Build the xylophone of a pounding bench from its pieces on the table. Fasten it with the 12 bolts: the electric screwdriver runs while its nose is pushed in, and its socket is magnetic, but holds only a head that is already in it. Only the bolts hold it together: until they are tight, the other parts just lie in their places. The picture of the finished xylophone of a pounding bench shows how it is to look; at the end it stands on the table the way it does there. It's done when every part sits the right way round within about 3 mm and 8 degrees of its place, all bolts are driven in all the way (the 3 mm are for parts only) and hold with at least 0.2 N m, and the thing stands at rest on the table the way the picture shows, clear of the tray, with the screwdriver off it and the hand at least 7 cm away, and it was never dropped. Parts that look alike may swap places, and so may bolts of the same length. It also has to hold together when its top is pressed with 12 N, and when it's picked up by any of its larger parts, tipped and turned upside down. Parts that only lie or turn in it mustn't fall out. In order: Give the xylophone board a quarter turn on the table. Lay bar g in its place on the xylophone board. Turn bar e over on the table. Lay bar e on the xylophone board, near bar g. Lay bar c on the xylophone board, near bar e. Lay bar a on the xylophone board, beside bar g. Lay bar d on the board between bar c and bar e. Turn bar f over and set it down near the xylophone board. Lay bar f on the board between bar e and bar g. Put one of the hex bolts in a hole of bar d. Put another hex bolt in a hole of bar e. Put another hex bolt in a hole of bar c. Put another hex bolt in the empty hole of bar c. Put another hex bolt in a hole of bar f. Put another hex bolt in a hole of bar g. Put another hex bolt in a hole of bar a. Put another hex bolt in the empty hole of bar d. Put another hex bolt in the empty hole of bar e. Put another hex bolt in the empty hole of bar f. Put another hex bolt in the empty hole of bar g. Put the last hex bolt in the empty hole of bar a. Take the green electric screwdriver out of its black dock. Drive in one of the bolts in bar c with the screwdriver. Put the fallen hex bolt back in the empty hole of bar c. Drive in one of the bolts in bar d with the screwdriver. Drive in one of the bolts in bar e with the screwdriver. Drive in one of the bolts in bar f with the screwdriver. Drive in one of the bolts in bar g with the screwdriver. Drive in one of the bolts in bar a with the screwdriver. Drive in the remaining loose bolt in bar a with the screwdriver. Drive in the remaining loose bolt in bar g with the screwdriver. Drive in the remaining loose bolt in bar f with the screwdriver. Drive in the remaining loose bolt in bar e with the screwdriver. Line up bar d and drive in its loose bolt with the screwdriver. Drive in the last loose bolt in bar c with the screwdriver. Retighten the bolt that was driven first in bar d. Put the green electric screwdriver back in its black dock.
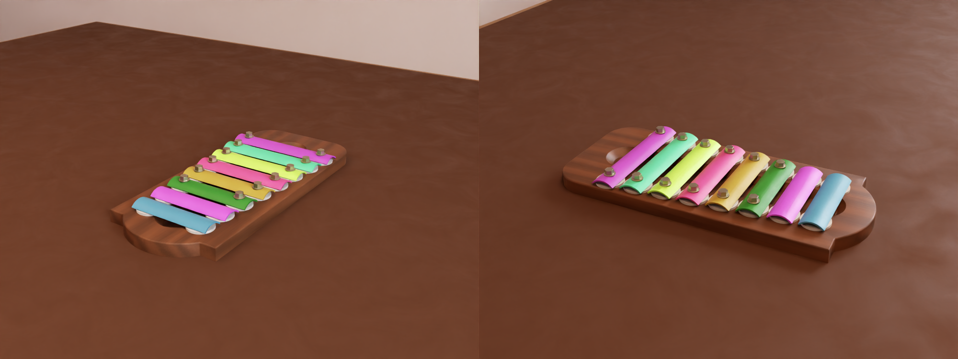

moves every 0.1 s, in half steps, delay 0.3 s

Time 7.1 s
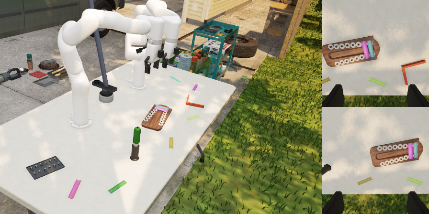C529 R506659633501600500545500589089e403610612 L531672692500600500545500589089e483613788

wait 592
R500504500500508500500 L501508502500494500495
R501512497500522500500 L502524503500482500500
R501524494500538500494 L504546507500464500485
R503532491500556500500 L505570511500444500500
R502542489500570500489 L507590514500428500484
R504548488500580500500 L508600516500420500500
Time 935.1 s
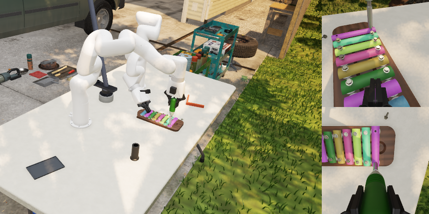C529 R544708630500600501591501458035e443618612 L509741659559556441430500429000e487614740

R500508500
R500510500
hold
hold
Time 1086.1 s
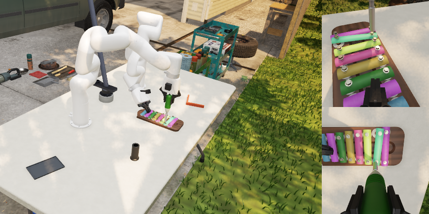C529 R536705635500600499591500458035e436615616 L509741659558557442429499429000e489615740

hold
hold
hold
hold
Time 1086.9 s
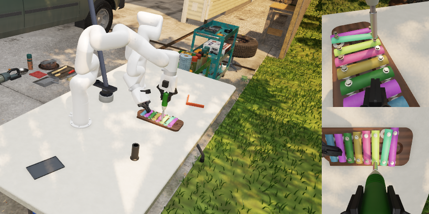C529 R532705639498600496591500458035e434614617 L509741659558557442429499429000e489614740

hold
R501502502
R501504502
R500506500
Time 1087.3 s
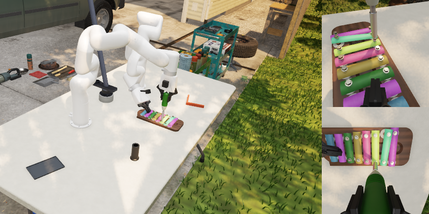C529 R532705639498600496591500458035e434614617 L509741659558557442429499429000e489614740

R502504499
R502504499
R500502500
R499500498502500499500
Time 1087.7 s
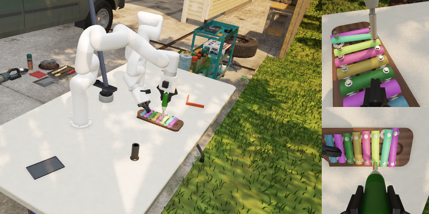C529 R532706640498600495591500458035e434614617 L509741659558557442429499429000e489614740

R498500497
R498500497502500499500
R498500497502500499500
hold
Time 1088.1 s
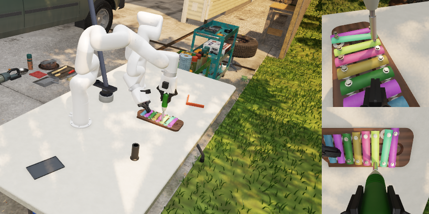C529 R532707639498600496591500458035e434614617 L509741659558557442429499429000e489614740

R499500496502500499500
R498500497502500499500
R498500497502500499500
R498500497502500499500
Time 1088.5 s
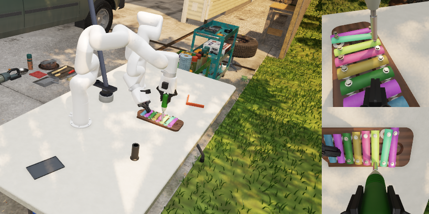C529 R532707639499600497591500458035e434614617 L509741659558557442429499429000e489614740

hold
R499500496503500501500
R499500496503500498500
R498500497
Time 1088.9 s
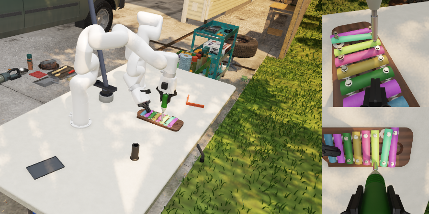C529 R531707638500600498591500458035e432613617 L509741659558557442429499429000e489614740

R498500497502500499500
hold
R498500497503500501500
R498500497
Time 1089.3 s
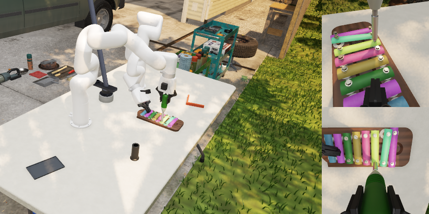C529 R531707637501600500591500458035e431613617 L509741659558557442429499429000e489615740

R498500497502500499500
R498500497
R498500497502500499500
R498500497
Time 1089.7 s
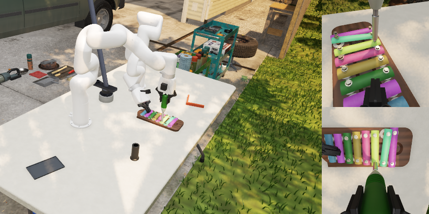C529 R531707637501600502591500458035e431613617 L509741659558557442429499429000e489614740

R498500497
R498500497501500502500
R497500495503500501500
R497500495
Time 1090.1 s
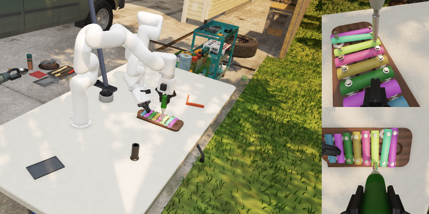C529 R531707636502600503591499458035e429612618 L509741659558557442429499429000e489614740

R498500497500500500500
R498500497
R497500495500500500500
hold
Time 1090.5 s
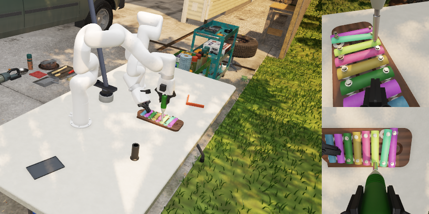C529 R530707635503600505591499458035e428612618 L509741659558557442429499429000e489615740

R499500496501500502500
hold
hold
hold
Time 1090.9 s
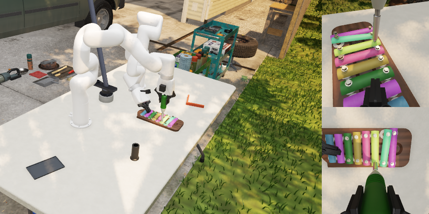C529 R530707635504600507591499458035e428612618 L509741659558557442429499429000e489614740

hold
hold
hold
hold
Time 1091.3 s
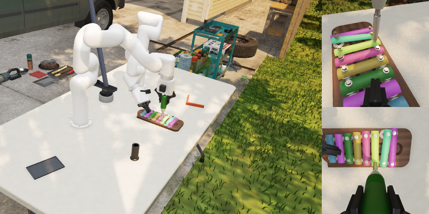C529 R530707635504600507591500458035e428612618 L509741659558557442429499429000e489614740

hold
hold
hold
hold
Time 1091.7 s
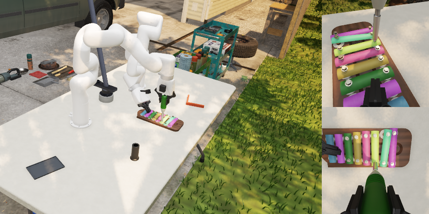C529 R530707635504600507591500458035e428612618 L509741659558557442429499429000e489614740

hold
hold
hold
hold
